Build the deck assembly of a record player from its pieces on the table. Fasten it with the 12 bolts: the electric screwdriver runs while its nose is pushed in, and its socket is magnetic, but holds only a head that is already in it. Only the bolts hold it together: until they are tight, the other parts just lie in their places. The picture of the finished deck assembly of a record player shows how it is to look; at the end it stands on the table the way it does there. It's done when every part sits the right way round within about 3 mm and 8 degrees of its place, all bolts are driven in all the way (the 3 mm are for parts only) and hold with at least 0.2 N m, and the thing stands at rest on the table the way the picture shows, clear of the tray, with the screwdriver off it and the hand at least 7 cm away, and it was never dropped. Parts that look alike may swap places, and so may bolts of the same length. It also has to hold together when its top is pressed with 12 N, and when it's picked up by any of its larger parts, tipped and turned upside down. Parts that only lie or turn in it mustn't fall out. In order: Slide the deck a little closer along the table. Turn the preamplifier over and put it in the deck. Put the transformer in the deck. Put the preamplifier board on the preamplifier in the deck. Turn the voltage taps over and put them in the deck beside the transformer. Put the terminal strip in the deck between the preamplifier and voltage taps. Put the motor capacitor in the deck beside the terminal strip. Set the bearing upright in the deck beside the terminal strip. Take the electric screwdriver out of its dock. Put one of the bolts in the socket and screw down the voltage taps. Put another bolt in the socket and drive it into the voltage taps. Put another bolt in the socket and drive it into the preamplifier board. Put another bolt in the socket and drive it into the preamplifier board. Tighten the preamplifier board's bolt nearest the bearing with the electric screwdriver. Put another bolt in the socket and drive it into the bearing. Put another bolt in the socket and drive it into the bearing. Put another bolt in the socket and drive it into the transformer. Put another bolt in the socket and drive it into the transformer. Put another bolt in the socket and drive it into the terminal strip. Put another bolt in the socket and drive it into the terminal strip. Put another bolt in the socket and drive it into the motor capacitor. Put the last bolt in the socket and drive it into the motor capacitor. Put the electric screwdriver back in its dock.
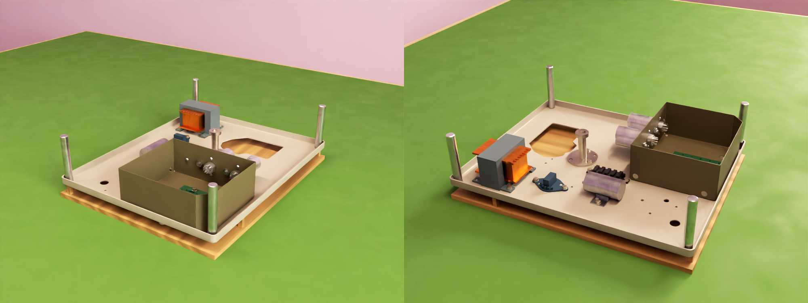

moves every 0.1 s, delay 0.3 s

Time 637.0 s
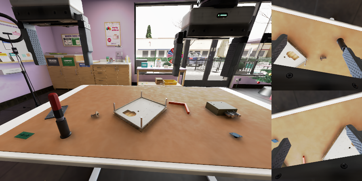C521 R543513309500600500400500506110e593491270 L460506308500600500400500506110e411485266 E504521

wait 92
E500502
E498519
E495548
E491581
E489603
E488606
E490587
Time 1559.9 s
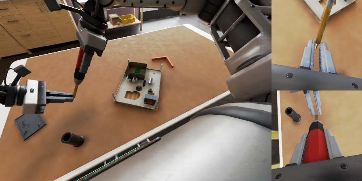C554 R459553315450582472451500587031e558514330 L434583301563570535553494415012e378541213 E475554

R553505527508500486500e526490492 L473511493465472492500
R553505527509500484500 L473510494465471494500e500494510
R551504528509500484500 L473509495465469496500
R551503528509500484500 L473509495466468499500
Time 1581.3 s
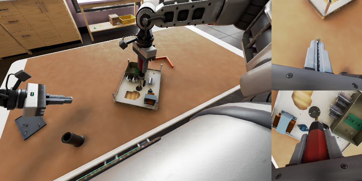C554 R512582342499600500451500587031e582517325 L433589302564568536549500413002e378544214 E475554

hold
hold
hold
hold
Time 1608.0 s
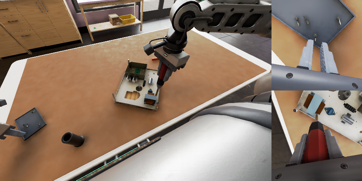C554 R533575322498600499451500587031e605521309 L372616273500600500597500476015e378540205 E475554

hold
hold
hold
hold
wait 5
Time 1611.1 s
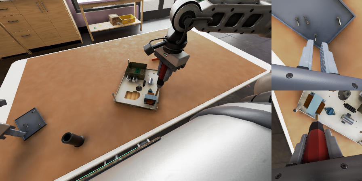C554 R533575322498600499451500587031e605521309 L372616273500600500597500476015e378540205 E475554

hold
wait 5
L500500500500500500494
R498501499 L499502503
R497502499e497496502 L498504506500500500487e499500508
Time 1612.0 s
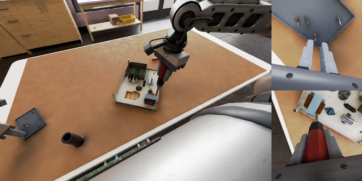C554 R533575322498600499451500587031e605521309 L372616273500600500597500476015e378540205 E475554

R497503500 L497506507
R497503501 L497505507
R499503500 L498505504
R500502500 L499505501
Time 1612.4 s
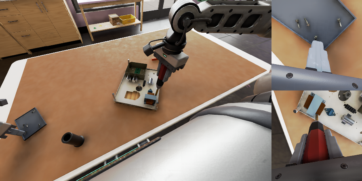C554 R532576321498600499451500587031e604520310 L371617275500600500597500476000e378540207 E475554

R500501499 L500505500
R500502499
R500503499 L501501502
R500503499 L503501503
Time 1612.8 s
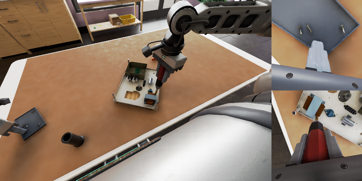C554 R531577321498600499451500587031e603520310 L371619276500600500597500476000e378541209 E475554

R500502500 L505501504
L507501504
L507501504
L505501504
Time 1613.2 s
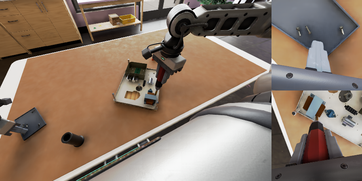C554 R531579321498600500451499587031e603520310 L371620277500600500597500476000e378541210 E475554

L503501503
L501500501
L501497500
L500493500
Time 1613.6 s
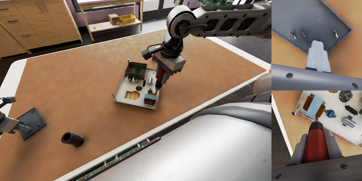C554 R531579321498600499451500587031e603520311 L374620279500600500597500476000e378542211 E475554

L500492500
L500496500
hold
hold
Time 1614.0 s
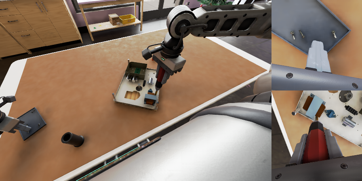C554 R531579321498600499451500587031e603520310 L374618279500600500597500476000e378541210 E475554

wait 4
L500500500500500500514
R500501499 L499499498500496500509
R500505499 L498498495500490500510
R501507499 L498497493500487500500
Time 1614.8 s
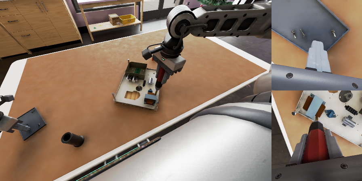C554 R531579321498600499451500587031e603520310 L374617279500600500597500477014e378541210 E475554

R501507500 L498497493500487500500
R501506500 L499498496500490500500
hold
L500500500
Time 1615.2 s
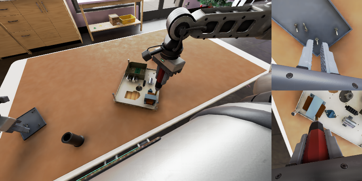C554 R531580321498600500451499587031e604521311 L373616277500600500600500492016e378540208 E475554

hold
hold
hold
hold
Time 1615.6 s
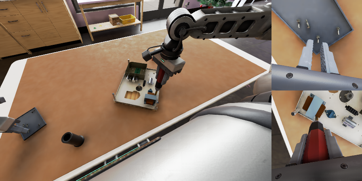C554 R531581321498600500451499587031e604521311 L373616276500600500600500497016e378540208 E475554

hold
R500505499
hold
hold
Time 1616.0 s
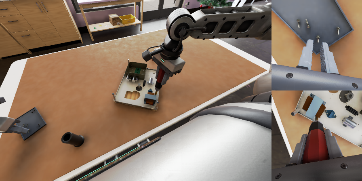C554 R531581321498600500451499587031e604521311 L373616276500600500600500496016e378540208 E475554

R500506500
hold
R501506500
R501507500
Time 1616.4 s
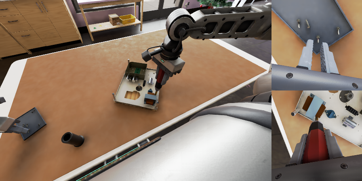C554 R531581321498600500451499587031e603521311 L373616276500600500600500496016e378540208 E475554

hold
hold
hold
hold
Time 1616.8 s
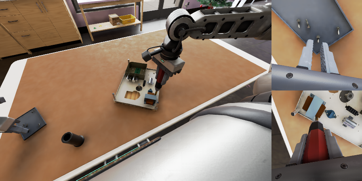C554 R531581322498600500451499587031e603521311 L373616276500600500600500496016e378540208 E475554

R501507499
hold
hold
hold
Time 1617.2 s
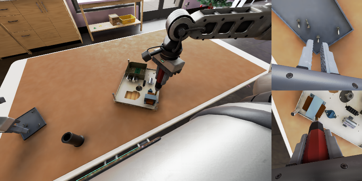C554 R531581321498600500451499587031e603521311 L373616276500600500600500496016e378540208 E475554

R500507500
hold
R501507500
hold
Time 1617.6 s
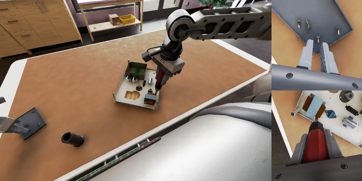C554 R531581321498600500451499587031e603521311 L373616277500600500600500496016e378540208 E475554

R501508499
hold
hold
hold
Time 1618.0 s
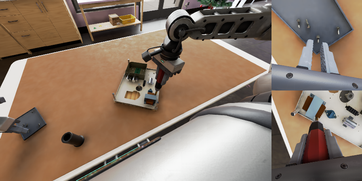C554 R531581322498600500451499587031e603521311 L373616277500600500600500496016e378540208 E475554

R501508500
hold
hold
hold
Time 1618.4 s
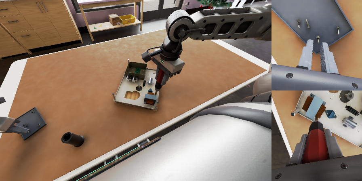C554 R531581321498600500451499587031e603521311 L373616277500600500600500496016e378540208 E475554

R501508499
hold
hold
hold
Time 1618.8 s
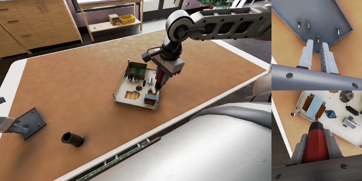C554 R531581321498600500451499587031e603521311 L373616277500600500600500496016e378540208 E475554

hold
hold
hold
hold
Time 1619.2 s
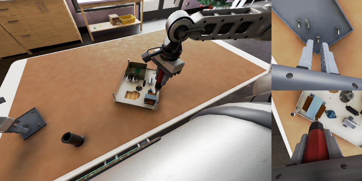C554 R531582321498600500451499587031e603521311 L373616276500600500600500496016e378540208 E475554

hold
hold
hold
hold
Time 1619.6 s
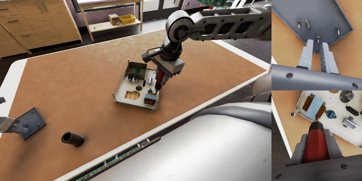C554 R531582321498600500450499587031e603521311 L373616276500600500600500496016e378540208 E475554

hold
hold
hold
hold
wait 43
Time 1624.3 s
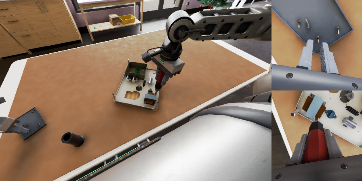C554 R531582321498600500451499587031e603521311 L373616276500600500600500496016e378540208 E475554

hold
hold
hold
hold
hold
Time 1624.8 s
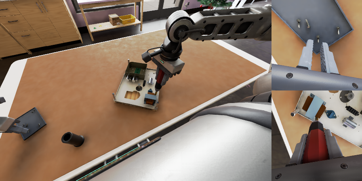C554 R531582321498600500451499587031e603521311 L373616276500600500600500496016e378540208 E475554

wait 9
R500505499 L500502500500495500496
R500499499 L501507500500487500500
R500493499 L502510499500482500500
R501487500 L502509499500484500500
R500478500 L502508499500490500500
R500468501 L501507499500495500500
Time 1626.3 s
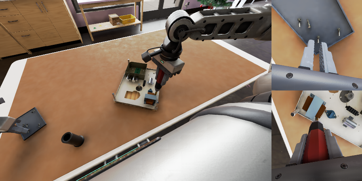C554 R531580321498600500451499587031e603521311 L374618276500600500600500508012e378541208 E475554

R494462500500500501500 L500506499500499500503
R485460498498500502500e489482507 L500503500500500500500
R472464497497500505500 L500501500500500500487
R459470496495500508500 L500501500
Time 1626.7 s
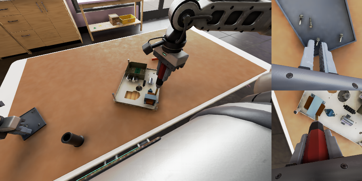C554 R531568321497600499451499587031e603518310 L374621276500600500598500522013e378542208 E475554

R450477495494500510500
R445484495494500511500e468488517 L500501500
R443490495493500513500 Le499499501
R442494496492500514500
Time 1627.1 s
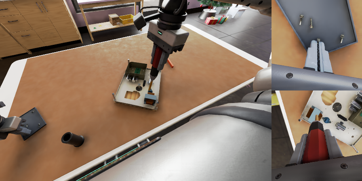C554 R518556320489599494451500587031e593511317 L374621276500600500598500522001e378542208 E475554

R442496497492500515500
R443496496492500515500e470503513
R443496495492500514500
R444496495493500512500
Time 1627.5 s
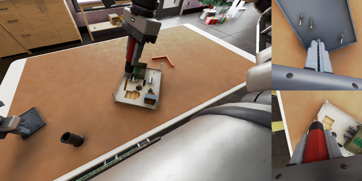C554 R490551318469593482450500587031e579509324 L374620276500600500598500522001e378541208 E475554

R448498495495501510500
R456501496496501508500
R467507496498500506500
R477512495
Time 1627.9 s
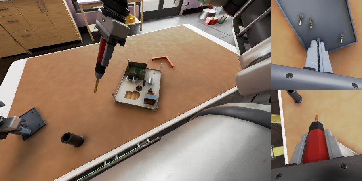C554 R469551316455585473450501587031e564511329 L374621276500600500598500522001e378541208 E475554

R486512495500500502500e489503501
R494507498
hold
hold
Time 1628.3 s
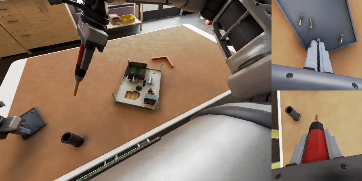C554 R456554314449581471450500587031e556514330 L374621276500600500598500522002e378541208 E475554

R500499500
hold
hold
hold
hold
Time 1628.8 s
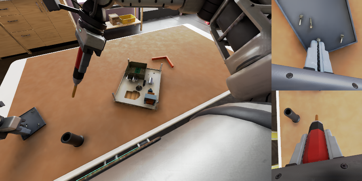C554 R456555314449581471450500587031e556514330 L374621276500600500598500522002e378541208 E475554

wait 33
L500500500
L500495500
L502488501501501500500
L508483503503505499500
L516483507506510497500
L526484513511516495500
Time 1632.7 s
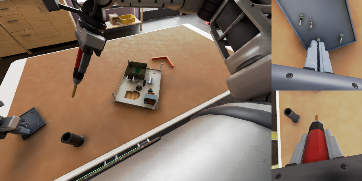C554 R456555314449581471450500587031e556514330 L375619276500600501598500521002e378540207 E475554

L534485517514521493500
L539485519516524493500
L541484519516524493500
L541483519516524493500
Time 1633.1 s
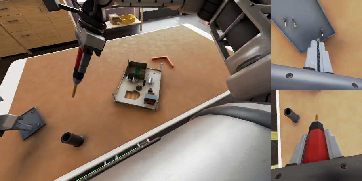C554 R456555314449581471450500587031e556514330 L385612281508599514600492498002e378538204 E475554

L540482519516524492500
L540483519516524492500
L541484518517524492500
L541484516517524493500
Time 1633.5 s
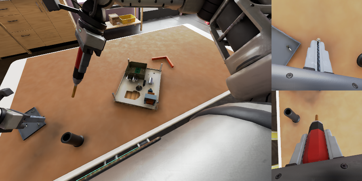C554 R456555314449581471450500587031e556514330 L402605289527592530591486461002e378538202 E475554

L540483515516524493500
L539482515515523493500
L536483515514521493500e501507517
L528485512511516495500
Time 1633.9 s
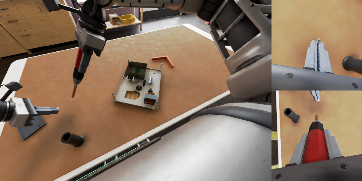C554 R456555314449581471450500587031e556514330 L419598296548579537570491429002e378541206 E475554

L520486509507510497500
L513488506504505499500
L509489504
L505493502
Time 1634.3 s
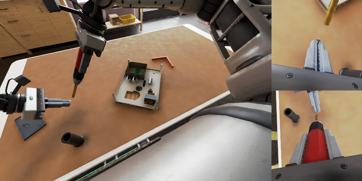C554 R456556314449581471450500587031e556514330 L432591301563569536550499413002e378544212 E475554

hold
hold
hold
hold
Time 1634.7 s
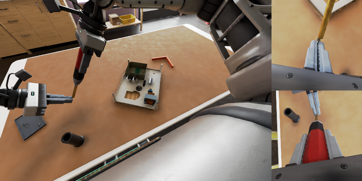C554 R456556314449581471450500587031e556514330 L434589302563568536549500413002e378544214 E475554

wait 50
L501501500
hold
L502501499
hold
L501500499
L501499500
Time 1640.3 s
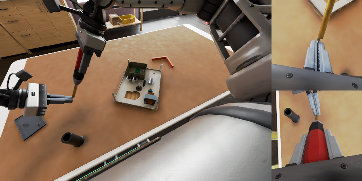C554 R456556314449581471450500587031e556514330 L434589302563568536549500413002e378544214 E475554

hold
L501498501
L501497501
L502497502
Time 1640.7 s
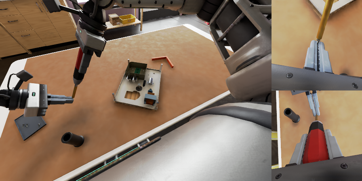C554 R456556314449581471450500587031e556514330 L435589302563568536549500413002e378544214 E475554

L502496502
L502495501
L503494501
L503494501
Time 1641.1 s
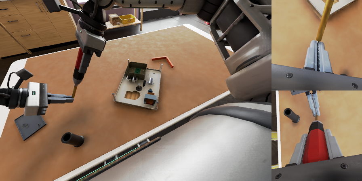C554 R456556314449581471451499587031e556514330 L435588302563569536549500413002e378544214 E475554

L503495501
hold
hold
hold
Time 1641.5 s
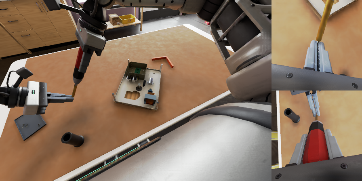C554 R456555314449581471450500587031e556514330 L436587302563569536549500413002e378544215 E475554

hold
hold
hold
hold
hold
L502496501
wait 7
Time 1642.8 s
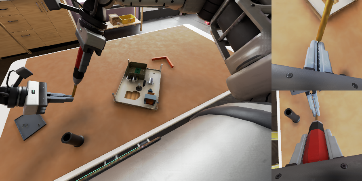C554 R456555314448581471450500587031e556514330 L436587302563569536549500413001e378543215 E475554

hold
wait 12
L503497502501500499515
L503497502501500499510
hold
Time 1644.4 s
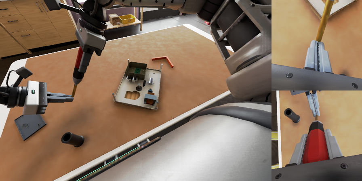C554 R456555314448581471450500587031e556514330 L436587302563569536549500413001e378543215 E475554

L500500499
L499500499
R505495501 L494496497499499500500
R511491503500500499500 L486491494498498501503
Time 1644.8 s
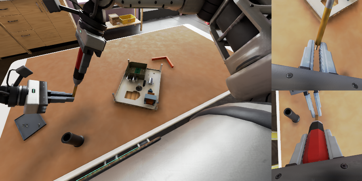C554 R456556314449581471451500587031e556514330 L436586303563569536549500413011e378544215 E475554

R525492502502500496500 L475496491495491502500
R538497500504500493500 L465508490490484504500
R549500499506500490500 L457517490485478506500
R553500499508500486500 L452520490483475506500
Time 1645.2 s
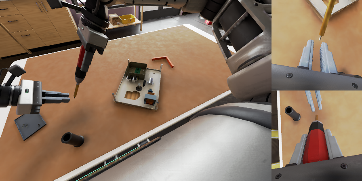C554 R463554314452584473451500587031e560512329 L429585300558572538557497418014e378541211 E475554

R554500498509500484500 L450520488483474506500
R554501497509500483500e523484488 L449520486483474507500
R555503498509500483500 L449519485483474507500
R555503499509500483500 L449518485483474507504
